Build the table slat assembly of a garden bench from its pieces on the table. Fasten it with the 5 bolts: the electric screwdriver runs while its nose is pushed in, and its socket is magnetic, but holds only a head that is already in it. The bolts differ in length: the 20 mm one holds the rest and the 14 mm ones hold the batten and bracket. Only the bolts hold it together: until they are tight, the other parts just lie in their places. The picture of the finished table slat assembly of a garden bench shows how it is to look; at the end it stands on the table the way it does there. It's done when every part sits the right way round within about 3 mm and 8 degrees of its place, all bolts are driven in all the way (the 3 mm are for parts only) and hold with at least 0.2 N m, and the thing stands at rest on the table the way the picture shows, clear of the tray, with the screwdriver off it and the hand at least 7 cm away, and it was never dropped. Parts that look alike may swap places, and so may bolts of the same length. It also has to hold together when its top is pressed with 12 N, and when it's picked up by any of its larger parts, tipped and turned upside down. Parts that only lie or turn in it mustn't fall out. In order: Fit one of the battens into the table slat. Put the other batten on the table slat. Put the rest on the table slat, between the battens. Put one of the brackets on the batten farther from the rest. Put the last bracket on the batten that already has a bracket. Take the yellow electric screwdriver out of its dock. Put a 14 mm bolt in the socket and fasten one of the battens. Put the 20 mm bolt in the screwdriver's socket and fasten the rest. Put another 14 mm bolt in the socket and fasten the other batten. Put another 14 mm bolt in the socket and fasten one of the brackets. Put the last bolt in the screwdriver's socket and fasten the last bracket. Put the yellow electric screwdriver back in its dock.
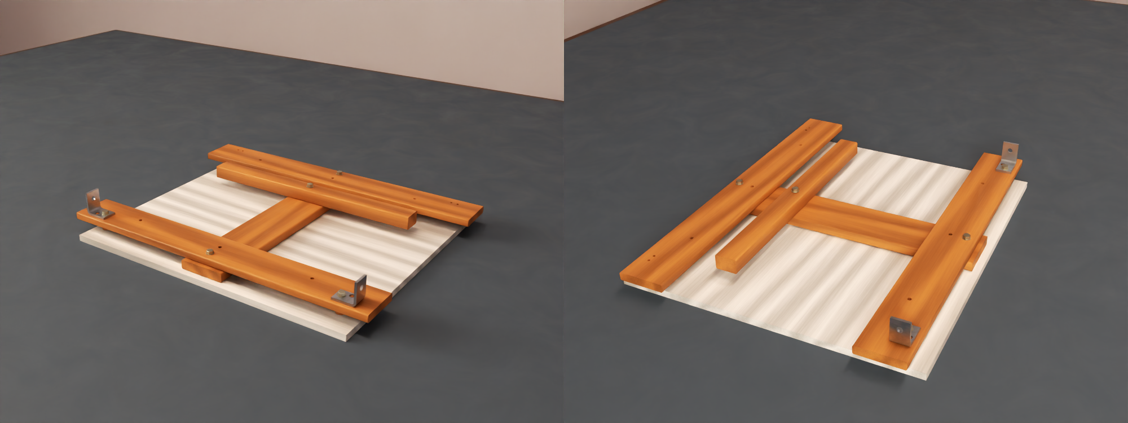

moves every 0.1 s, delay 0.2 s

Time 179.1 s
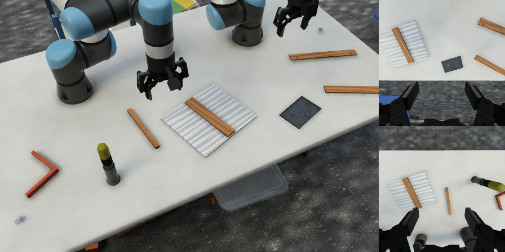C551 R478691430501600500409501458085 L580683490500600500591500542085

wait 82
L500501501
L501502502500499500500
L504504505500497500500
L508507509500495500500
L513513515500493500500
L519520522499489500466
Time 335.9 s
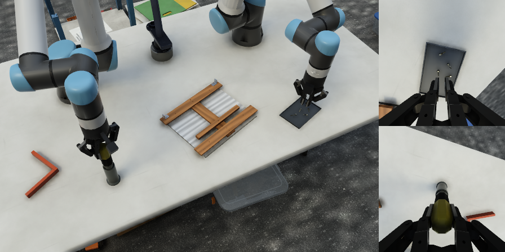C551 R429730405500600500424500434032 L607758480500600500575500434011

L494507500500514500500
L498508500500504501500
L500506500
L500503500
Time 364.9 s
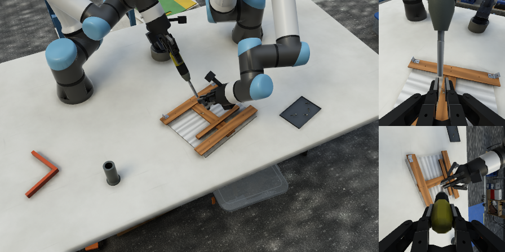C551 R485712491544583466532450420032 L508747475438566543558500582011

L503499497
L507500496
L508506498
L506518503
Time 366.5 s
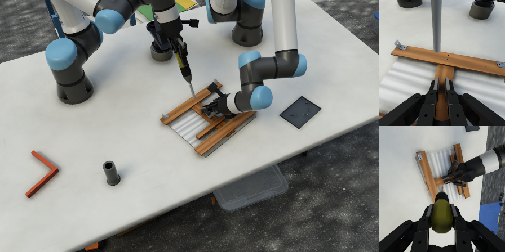C551 R491715492522596481542473413032 L511763478439567543558500582011

R510505503509500512500
R510506503509500512500
R508507501507500510500
R504507500504500505500
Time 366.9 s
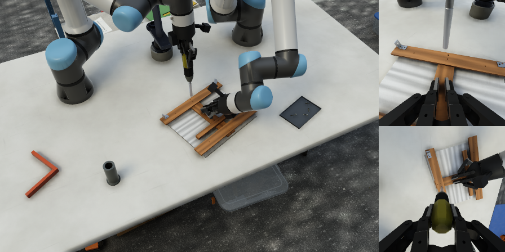C551 R495717494503600494545494411032 L511763478439567543558500582011

R502506500
R501503500501500500500
R500501500
hold
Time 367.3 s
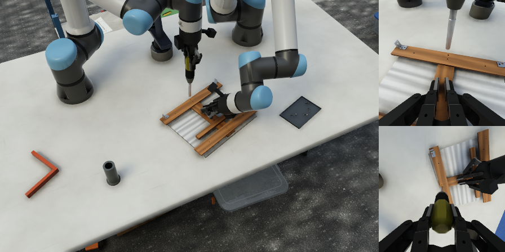C551 R497720494498600498545499411032 L511763478439567543558500582011

hold
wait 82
R499499499 L500499500499500499500
R497499499 L500498499498500497500
R493498497 L499495499495500492500
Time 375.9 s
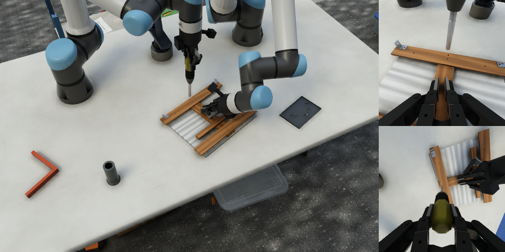C551 R496720494498600499545500411032 L511763478439567543558500582011

R487497494 L499493499492500488500
R477495489 L498490498489500484500
R467493484 L497489496486500480500
R460492481 L497486495484500478500
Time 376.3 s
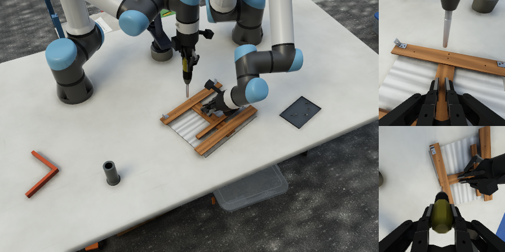C551 R492720492499600499545500411032 L511761478449578536558499582011

R457493479 L498486496484500478500
R456493478500500500500 L498487496484500478500
R457494478 L498489496485500478500
R457494479500500501500 L498493497488500482500
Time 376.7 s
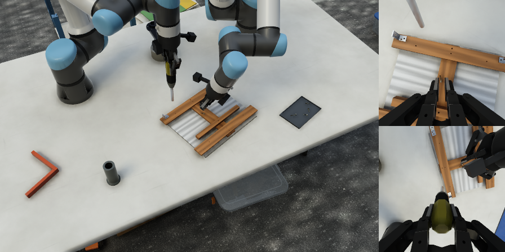C551 R474717483499600499545499411032 L510756476477596517558500582011

R457493478 L499499498491500487500
R456492477500500501500 L500502498495500493500
R456492477 L500503499498500497500
R457492478500500501500
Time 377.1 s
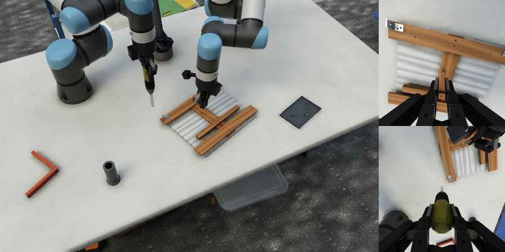C551 R458715475500600499545499411032 L509753475498600502557500582011

R459492478
R464493480500500500500
R471494484
R478495489500500501500
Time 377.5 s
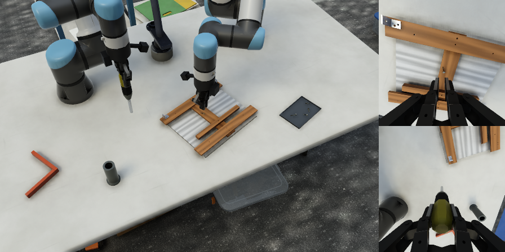C551 R437712464500600500545499411032 L509754474500600500557500582011

R485496493
R491497496
R495498497
hold
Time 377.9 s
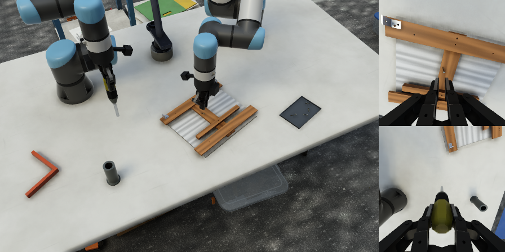C551 R429710460500600500545500411032 L509754474500600500557500582011

hold
hold
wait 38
L500500500500501500500
L499500500500503500500
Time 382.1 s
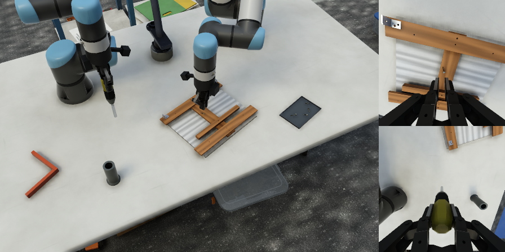C551 R428710459500600500545500411032 L509754474500600500557500582011

L499500501500507500500
L500500501500513500500
L500500500500519500500
L499500500500524500500
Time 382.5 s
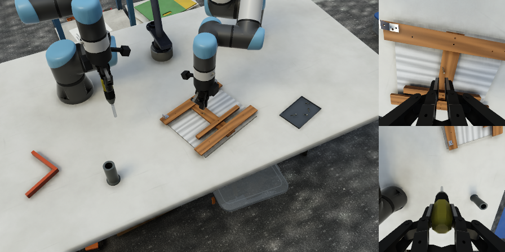C551 R428710459500600500545500411032 L509754475500600500566500575011

L499500501500528500500
L499500501500530500500
L499500501500530500500
L499500501500530500500
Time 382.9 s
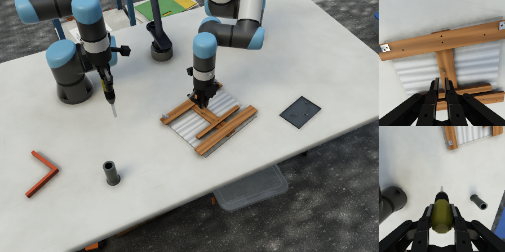C551 R428710459500600500545500411032 L509754475500600500590500543011

L499500501500530500500
L499501501501530500500
L499501501501530500500
L499501501500530500500
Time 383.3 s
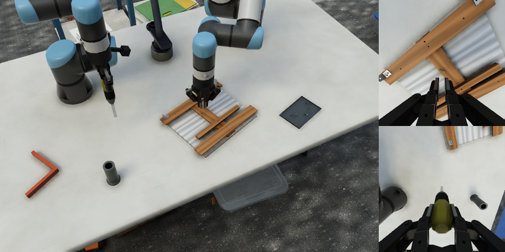C551 R428710459500600500545500411032 L508754475500600500600500504011

L499500501500530500500
L499500501500530500500
L499501501500530500500
L499501501500530500500
